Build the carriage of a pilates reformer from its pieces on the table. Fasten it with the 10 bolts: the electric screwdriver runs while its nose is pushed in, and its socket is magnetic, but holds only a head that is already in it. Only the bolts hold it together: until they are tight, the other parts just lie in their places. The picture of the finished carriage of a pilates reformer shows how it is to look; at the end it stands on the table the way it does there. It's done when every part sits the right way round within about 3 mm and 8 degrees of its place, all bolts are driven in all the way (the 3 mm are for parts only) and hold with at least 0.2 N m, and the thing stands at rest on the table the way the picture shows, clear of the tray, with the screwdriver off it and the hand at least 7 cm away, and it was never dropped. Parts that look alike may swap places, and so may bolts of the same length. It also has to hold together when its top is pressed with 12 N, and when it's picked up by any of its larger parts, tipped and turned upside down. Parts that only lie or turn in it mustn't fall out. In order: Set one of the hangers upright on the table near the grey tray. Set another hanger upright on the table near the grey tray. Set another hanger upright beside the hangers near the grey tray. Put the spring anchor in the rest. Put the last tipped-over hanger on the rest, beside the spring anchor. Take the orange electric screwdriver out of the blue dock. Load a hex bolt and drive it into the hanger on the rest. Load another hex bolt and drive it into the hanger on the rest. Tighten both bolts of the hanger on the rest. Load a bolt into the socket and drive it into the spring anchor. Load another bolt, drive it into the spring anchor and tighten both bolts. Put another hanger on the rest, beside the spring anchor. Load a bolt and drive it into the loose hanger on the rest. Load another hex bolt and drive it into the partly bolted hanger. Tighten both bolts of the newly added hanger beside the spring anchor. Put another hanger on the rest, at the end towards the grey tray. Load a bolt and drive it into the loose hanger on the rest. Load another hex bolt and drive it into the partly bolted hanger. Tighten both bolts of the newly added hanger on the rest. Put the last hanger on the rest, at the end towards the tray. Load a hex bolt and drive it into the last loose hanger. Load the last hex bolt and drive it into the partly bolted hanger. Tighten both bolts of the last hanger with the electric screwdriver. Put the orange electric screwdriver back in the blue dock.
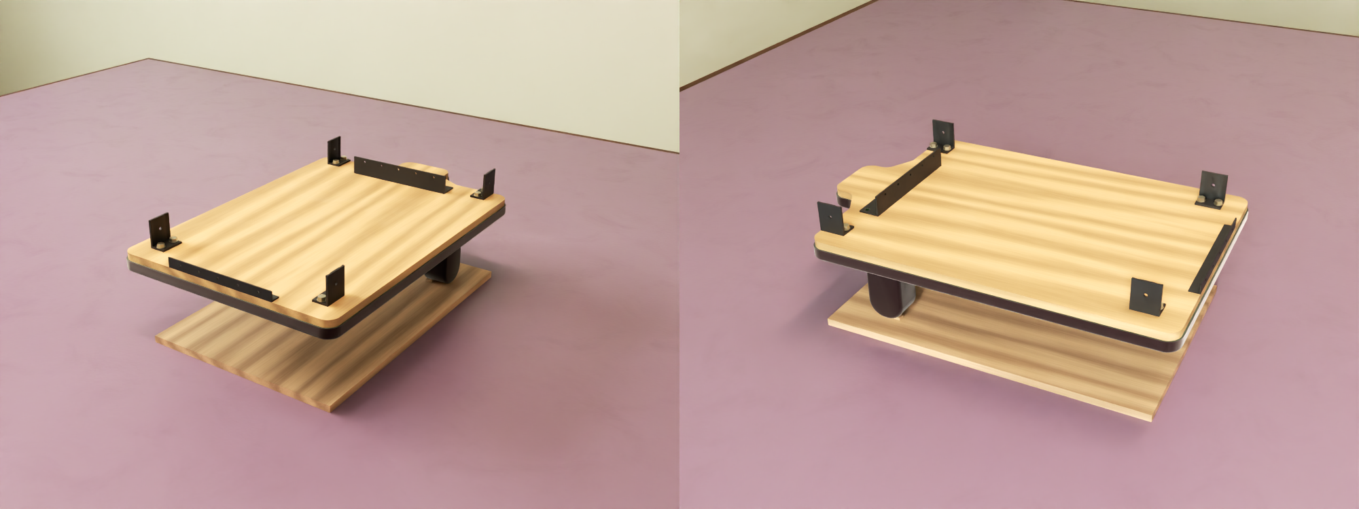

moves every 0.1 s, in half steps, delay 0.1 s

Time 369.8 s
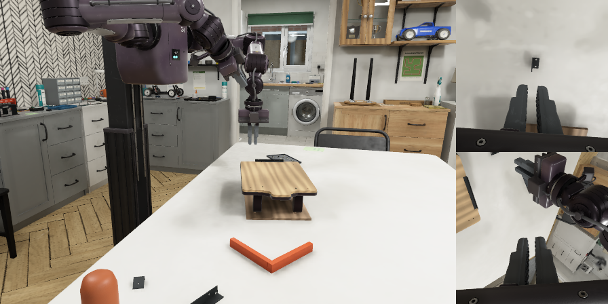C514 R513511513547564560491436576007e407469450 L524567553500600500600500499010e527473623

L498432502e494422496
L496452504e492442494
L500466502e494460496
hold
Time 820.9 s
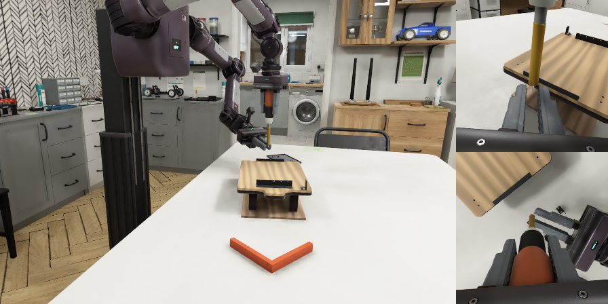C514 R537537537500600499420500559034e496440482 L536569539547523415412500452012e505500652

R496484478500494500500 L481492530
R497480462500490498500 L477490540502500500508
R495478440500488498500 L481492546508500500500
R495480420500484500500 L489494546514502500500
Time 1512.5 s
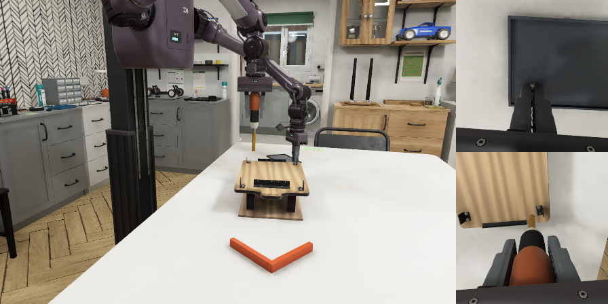C514 R522539519500600499401500513034e480434469 L574597594500600500469500595002e530483636

L498486498498502500500
L496482498498508498500
L494478496498516498500
L494478494494522496500
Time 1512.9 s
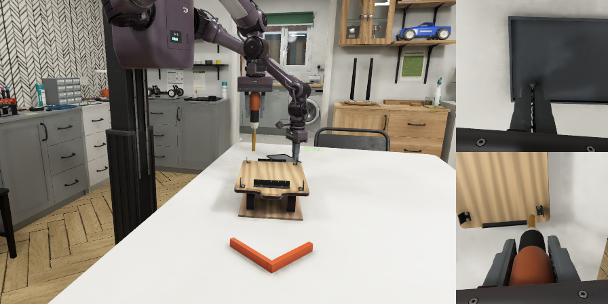C514 R522539519500600499401500513034e480434469 L574594593501600499476502597002e530481638

L494478494492528496500
L494480492492532494500
L494480488492534494500
L494480488492534494500e502484510
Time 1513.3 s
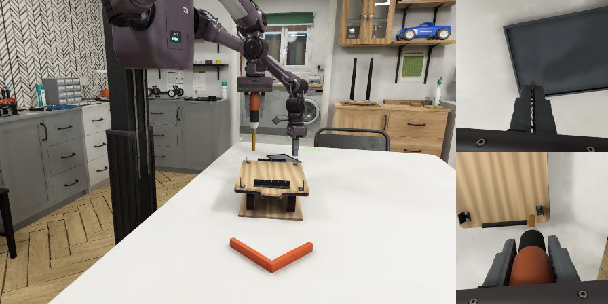C514 R522539519500600499401500513034e480434469 L573590592504600492499508600002e529478643

L492482486492534492500
L490484486494534492500
L488486484494534492500
L490484484492532490500
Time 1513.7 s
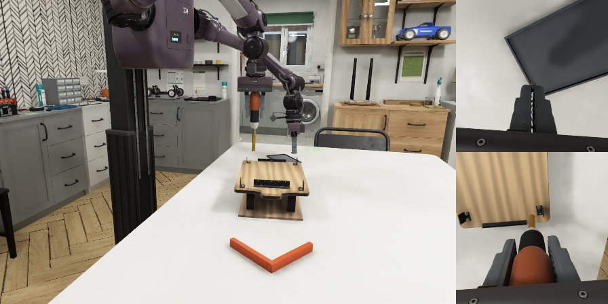C514 R522539518500600499401500513034e480434469 L572587589506599486522512597002e528476646

L490486484492532490500
L490486484494534490500
L488488484494534490500
L488490484494532488500
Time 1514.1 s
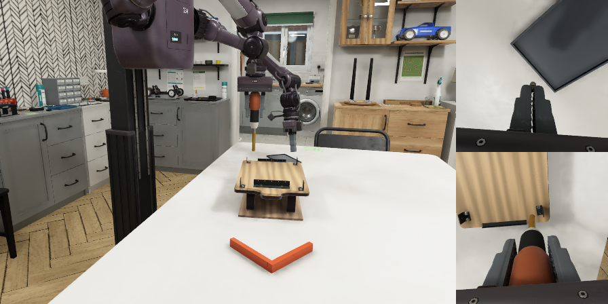C514 R522539519500600499401500513034e480434469 L569584585509597478550515585002e526474651

L488490484494532488500
L488488482496534488500e502490504
Re502496506 L488488482496534486500
L488490482494532486500
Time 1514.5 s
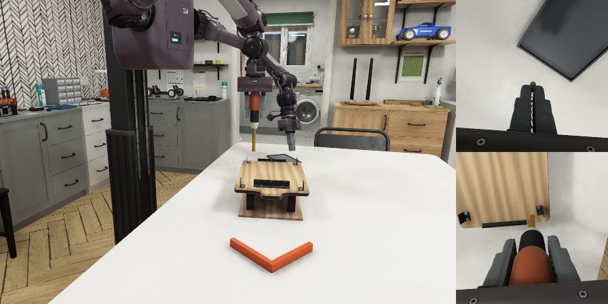C514 R522539518500600499401500513034e480434469 L567582581512595472571512569002e526471653

L488492482494532486500
L488492482496532486500
L488490480496532484500
L488490482496530484500
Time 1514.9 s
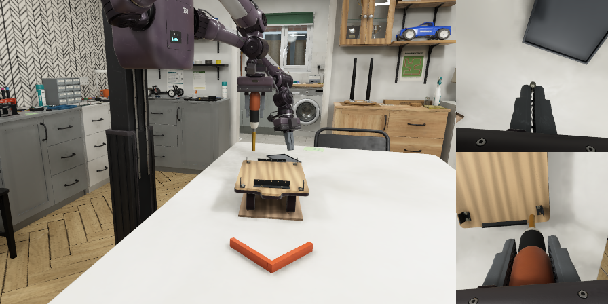C514 R522539519500600499401500513034e480433469 L565580577514592465587505549002e524471654

L486492482496530484500
L488492482496532482500
L488492480496532482500
L488492482498530482500
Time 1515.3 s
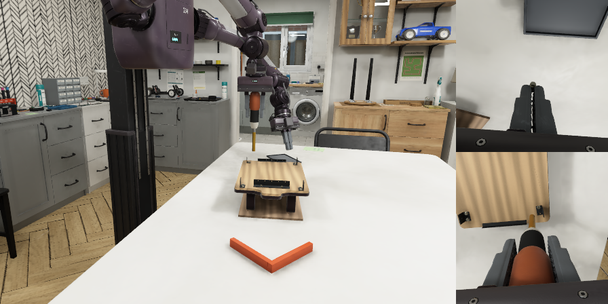C514 R522539519500600499401500513034e480433469 L563579574517589458596495527002e523470656

L486492482498530482500
L486492482496530480500
L488492482496528480500
L486492482498528480500
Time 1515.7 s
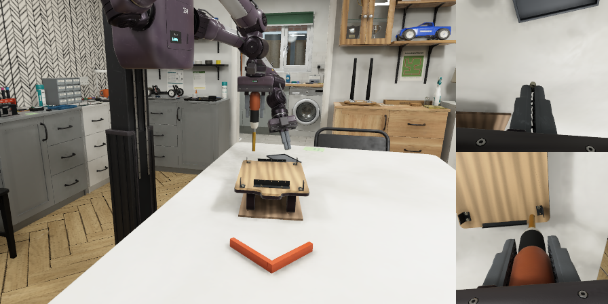C514 R522539518500600499401500513034e480433469 L561578570519585452598481505002e522470657

L484492482498530480500
L486492482498528478500
L488492482498528478500
L488494482498528478500e506498494
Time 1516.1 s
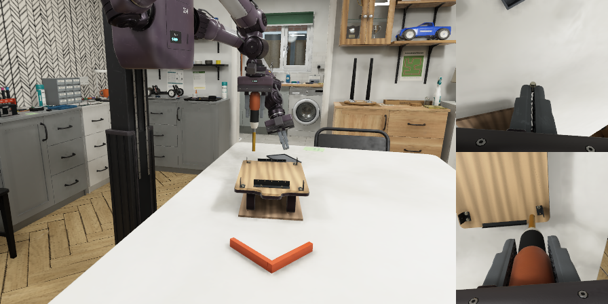C514 R522539519500600499401500513034e480433469 L558577566521582447593467487002e522470658

L488494482498528478500
L488492482500526476500
L486492482500526476500
L486492482500526476500
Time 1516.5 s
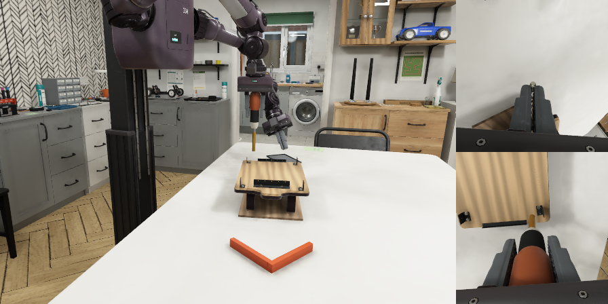C514 R522539519500600499401500513034e480433469 L556575562524577441580450466002e522470657

L486494482500526476500
L486494482498526474500
L488494482498524474500
L488494482500524474500
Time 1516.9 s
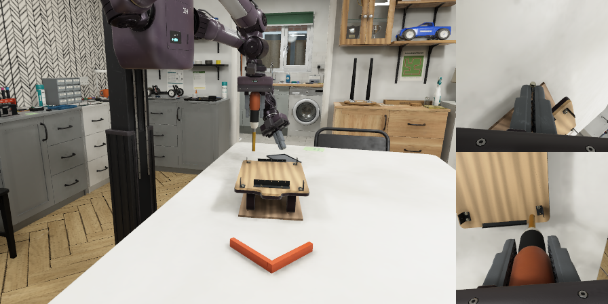C514 R522539519500600499401500513034e480433469 L553574558526572435560436453002e522472657

L486494482500524474500
L486494482500524474500
L486492482500522472500
L486492482500522472500
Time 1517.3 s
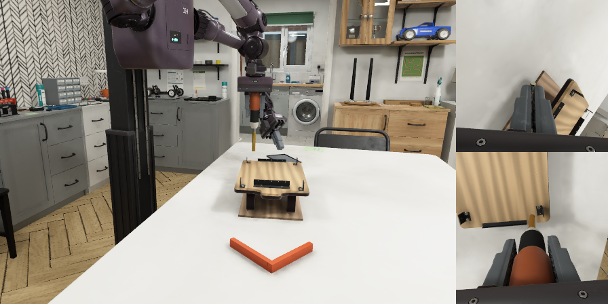C514 R522539518500600499401500513034e480433469 L551573555528566430537426444002e523473656

L486494482502522472500
L486496482502522472500
L486496482502520472500e500514492
L488494482501520470500
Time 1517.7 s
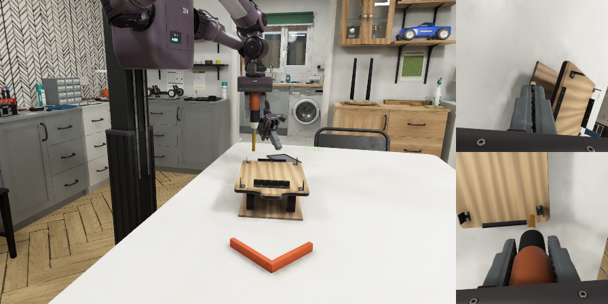C514 R522539518500600499401500513034e480433469 L548573551529561426510421439002e523475654

L486492482499520470500
L486494482499520470500
L486494482501520470500
L488494482501518470500e500516494
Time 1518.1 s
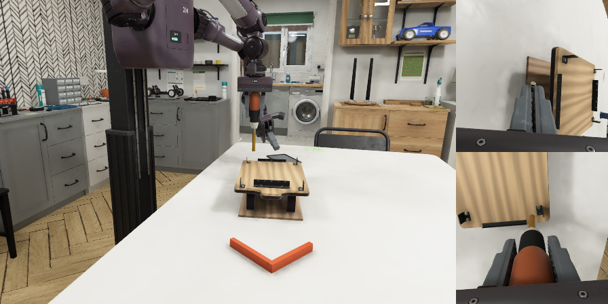C514 R522539519500600499401500513034e480433469 L546571547531554422482423439002e524478652

L488494482501518470500
L486494482501518470500
L486494482501516468500
L484496482501516468500
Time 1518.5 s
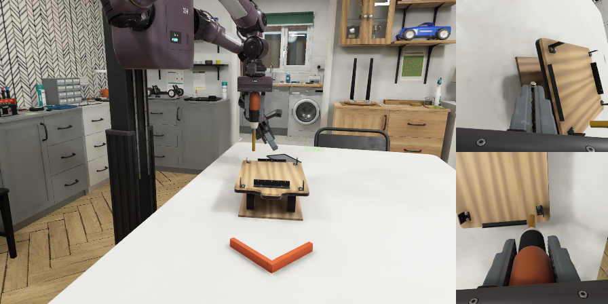C514 R522538519500600499401500513034e480433469 L543570543532548418457431442002e524481650

R498496500500498500500 L484496482501516468500
R498492500500496500500 L486496482501514468500
R502484502500492500500 L486496482503514468500e494522492
R506474506500484500500 L486496482503514468500
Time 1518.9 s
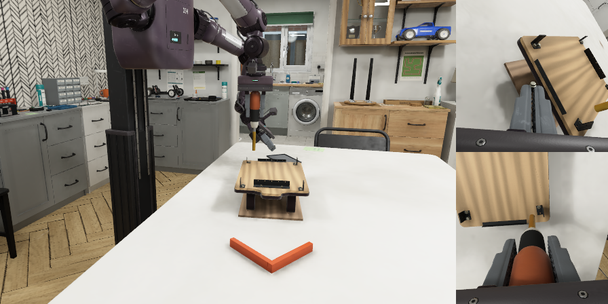C514 R523537519500600498400500509034e480432470 L541570539533542415435445447002e523485648

R510466512500478500500 L486496484501514466500
R514462516502474500500 L488494484501512466500
R520462520502470500500 L488496482503512466500
R524464524500470498500 L486498482503512466500
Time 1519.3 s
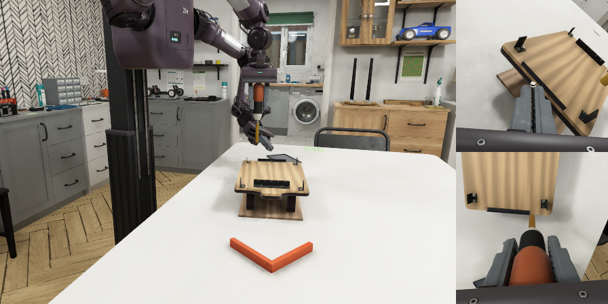C514 R526530522500600499401500490034e480428473 L538569536535535413418465454002e523489644

R526472526500470498500 L486498484501510466500
R526484528500470500500 L486498484501510466500
R524494524500472500500 L486498484503510468500
R520502518500474498500 L488496486504508472500e492518492
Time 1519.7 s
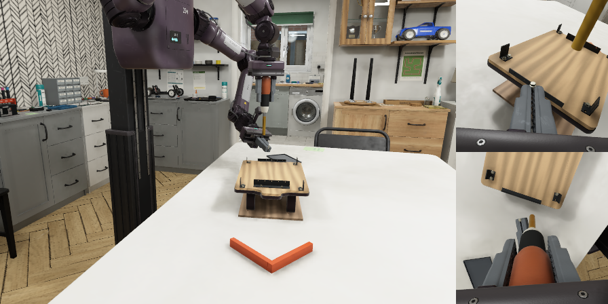C514 R532526528500600499405500470034e483426479 L536569533535528411410485460002e523492641

R512506512500480498500 L490496488502506480500
R504508508500486500500 L492498492502504486500
R498506504 L496498496500502492500
L496500498500500496500
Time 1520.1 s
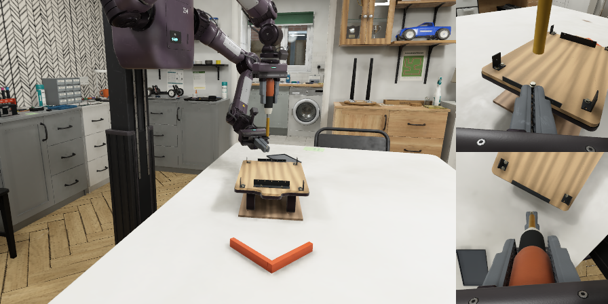C514 R535528530500600499410500457034e485426484 L535569531535524410407499463002e522495639

hold
hold
L498498500
hold
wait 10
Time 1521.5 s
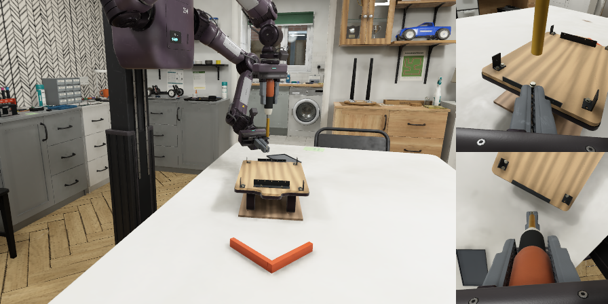C514 R535529530500600499409500458034e485426484 L535569531536524410407500463002e522495639

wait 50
R498500500
R498506500e502502508
R496516500
R496522500500498500500
R496524500
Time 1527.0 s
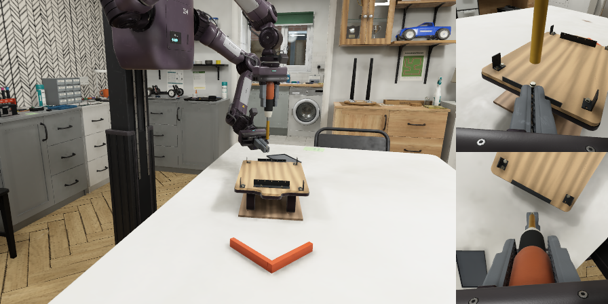C514 R535532530500600499410500457034e486428485 L535569531536524410407500463002e522495639

R494522500
R496516500
R496510500
R496504500
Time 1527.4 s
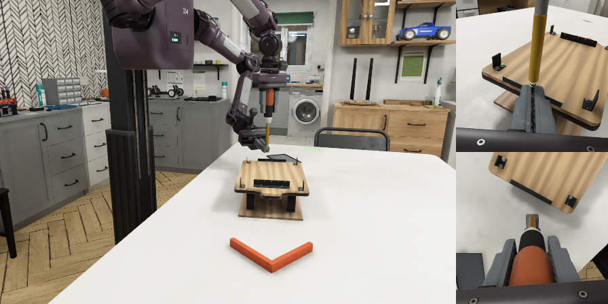C514 R535537531500600499410500457034e487431485 L535569531536524410407500463002e522495639

hold
hold
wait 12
R498502498
R498504498
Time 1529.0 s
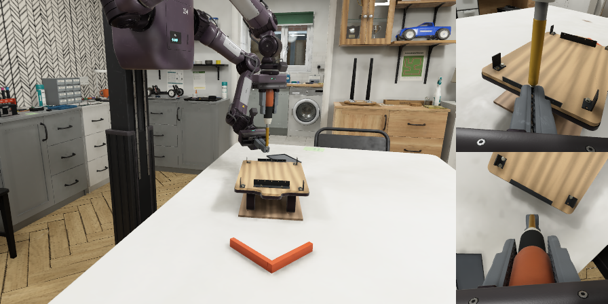C514 R535537531500600499410500457034e487431485 L535569531536524410407500463002e522495639

hold
R496498500500508498500
R496498500500550498500
R496498500500594498500e506528488
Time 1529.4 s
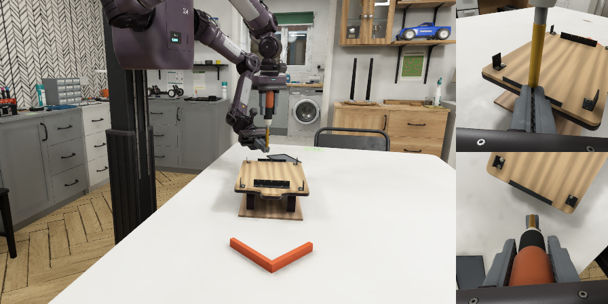C514 R535538531500600499407500464034e487432485 L535569531536524410407500463002e522495639

R496498498502612500500
R496498498502614500500
R496498500500616500500e504532490
R496498500500604500500
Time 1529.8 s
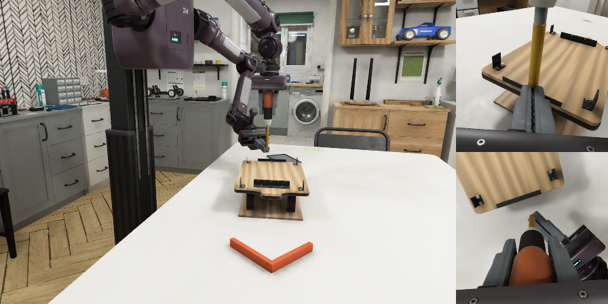C514 R535538531499600499417500555034e488440481 L535569530536524410407500463001e522495639

R496498500500544500500
R496498498500484498500
R496498498500476498500
R498498498500490500500
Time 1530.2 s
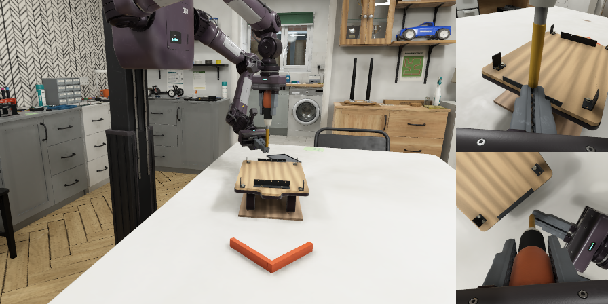C514 R534538531500600499424501565034e488441480 L535569531536524410407500463002e522495639

hold
hold
R496498500
hold
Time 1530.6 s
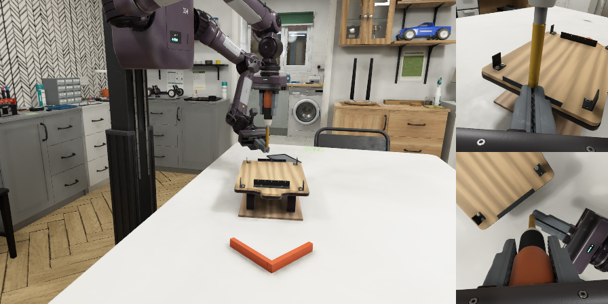C514 R535538531499600499423500563034e488441480 L535569531536524410407500463002e522495639

hold
hold
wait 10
L496498500500502500514
L496498500500502500510
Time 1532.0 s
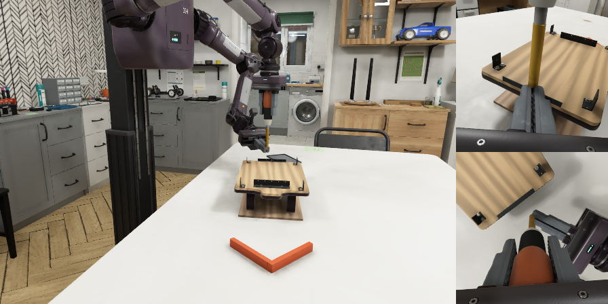C514 R535538531500600499422500563034e488441480 L535569531536524410407500463002e522495639

L498498498500500500500
hold
L496498500
hold
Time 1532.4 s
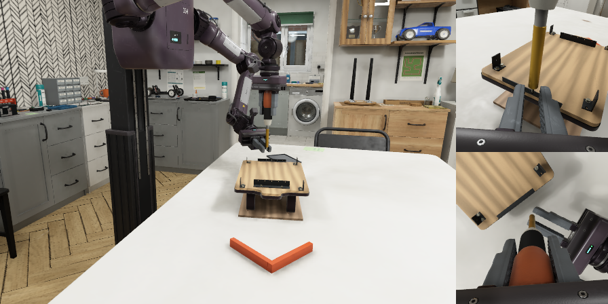C514 R535538531500600499422500563034e488441480 L535569530535524410407500464015e522495639

hold
hold
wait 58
L496498504
L494498510
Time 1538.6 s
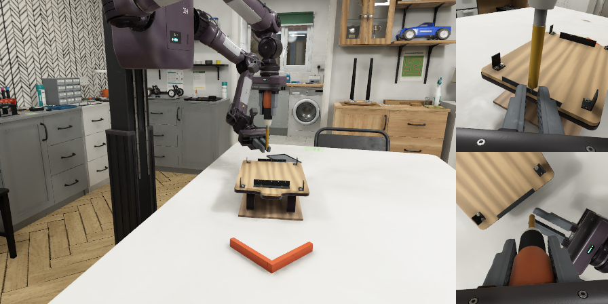C514 R535538531500600499422500563034e488441480 L535569531535524410407500464012e522495640

R498496498500498500500 L490498518
R496490498500494500500 L487494528
R492484496500490500500 L483490538500500500508
R488478494500486500500 L485486544502500502500e489480542
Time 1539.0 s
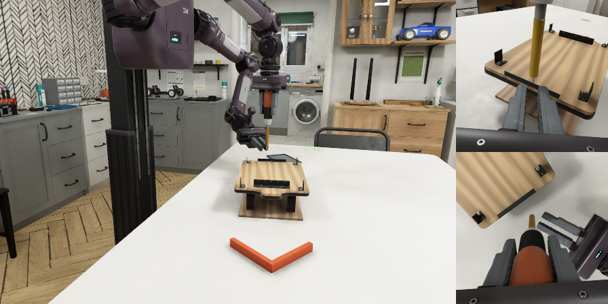C514 R534537530499600499420500560034e488440480 L532568537535524410407500464012e521493644

R484476488500480500500 L489482546506498508500
R478478482500474500500 L499478544510496514500e487456554
R474486478502472500500 L509476538516496518500
R472494477502472500500 L517478532520496522500
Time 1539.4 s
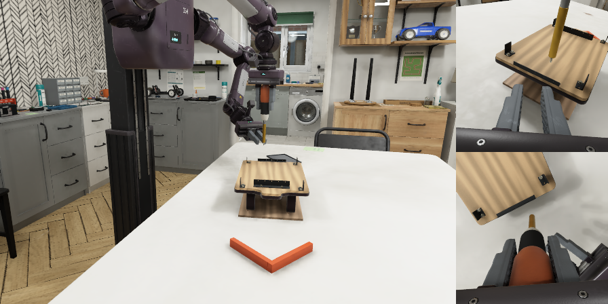C514 R531533528500600499412500547034e486437477 L532565546535532412408495461020e519487653

R470502475500472500500e484488480 L523478530522494526500
R472510477500472500500 L525478532522492526500
R476514480500472500500 L525476532522490526500
R480516484500476500500 L525474532522490526500
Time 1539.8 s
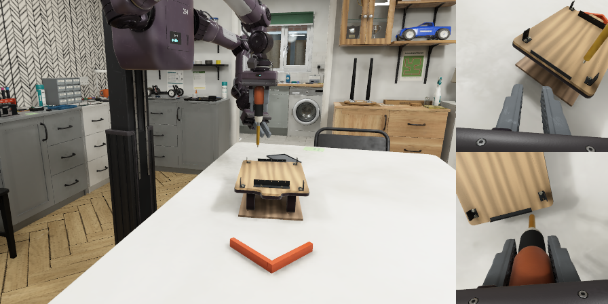C514 R525535522500600499403500524034e482435471 L538559554531555422413483453020e515471665

R486516488500482500500 L523474532524490526500
R492512492500488500500 L523476532524490524500
R496504496500492498500 L525476532524488524500
R498500498 L525478532526486524500
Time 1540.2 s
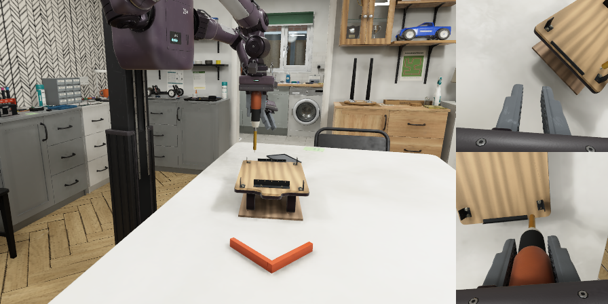C514 R523538521500600499401500513034e481435470 L544554561525573436421477443020e512464669

L523476534526486522500
L523476536526486522500e520478484
L525476536526486522500
L525478534526484520500
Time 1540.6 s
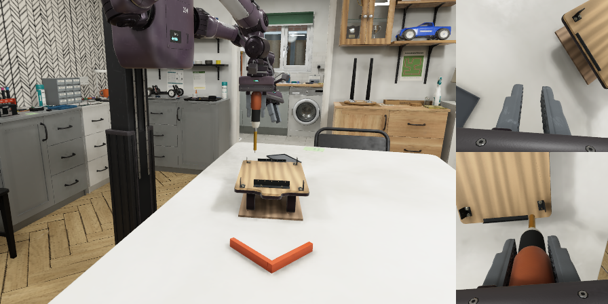C514 R524538521500600499401501513034e482434470 L549549569518587454432477430020e515459667

L527480534526484520500
L527480536526484518500
L525480536528484517500e539480459
L523484536528484515500
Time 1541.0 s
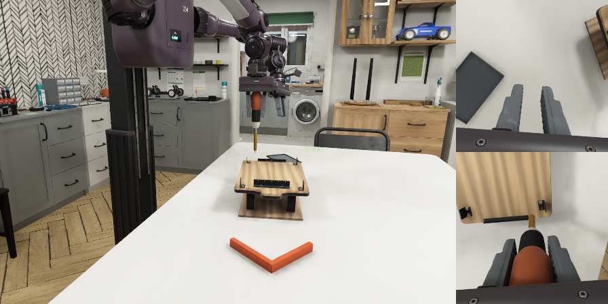C514 R524539521500600499401500513034e482435470 L555545577511595471443482420020e519457663

L523488534528482515500e541478449
Re500506502 L521496532526484514500
L518500526524486510500e533486451
Re498506502 L510504520518488508500
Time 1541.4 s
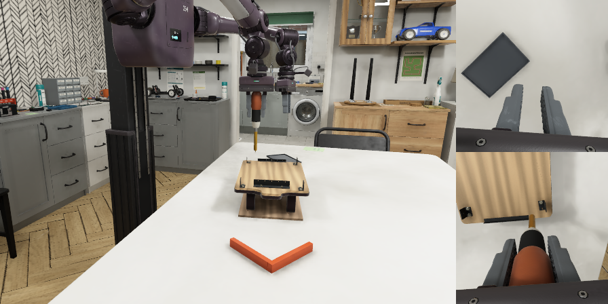C514 R523539521500600499401500513034e482435470 L561544585502600494457495410020e528453652

L506502512512494504500e517484468
L498506510508498504500
hold
hold
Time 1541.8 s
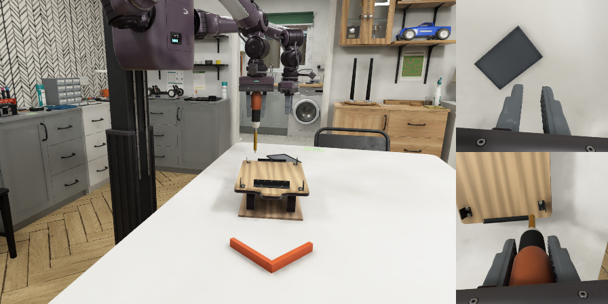C514 R523538521500600499401500513034e481435470 L562544587499600500460500408020e530451649

R496498500
L498498498
L498498498
hold
hold
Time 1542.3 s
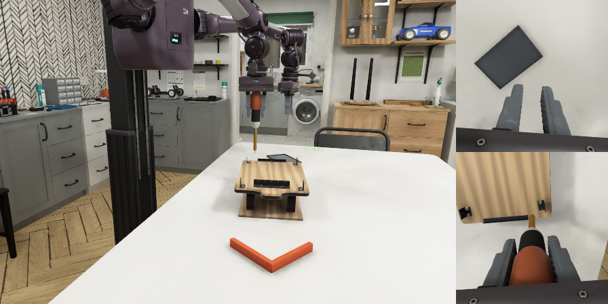C514 R523538521500600499401500513034e481435470 L562544587499600500460500409020e530451648

hold
hold
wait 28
R494500498
R488502498
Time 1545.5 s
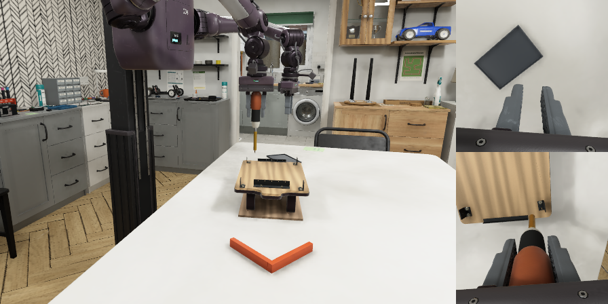C514 R523539521500600499401500513034e481435469 L562544587499600500460500409020e530451648

R482508498
R476512496
R478514496
R484516498
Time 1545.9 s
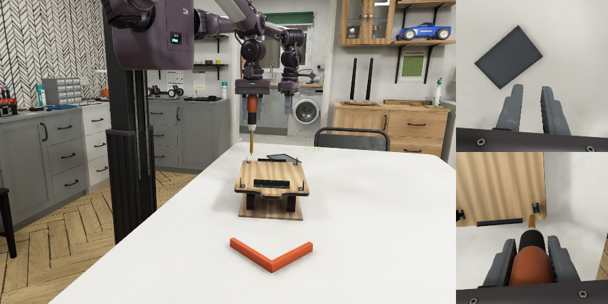C514 R519542520501600499401501513034e480437468 L562544587499600500460500409020e530451648

R490514498
R494512500
R496508500
hold
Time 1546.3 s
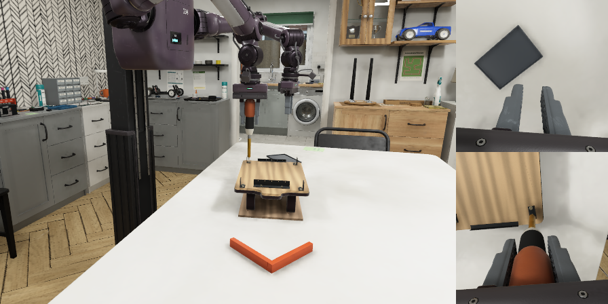C514 R518545520500600499401500513034e481439468 L562544587499600500460500409020e530451648

R496500498
hold
hold
hold
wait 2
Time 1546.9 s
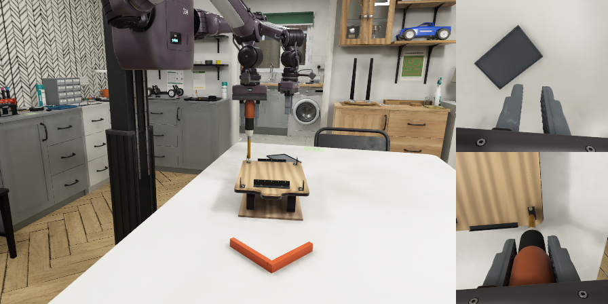C514 R518545520500600499401500513034e481439467 L562544587499600500460500409020e530451648

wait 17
R498498500
R498500500
R496502500
R496504500
hold
hold
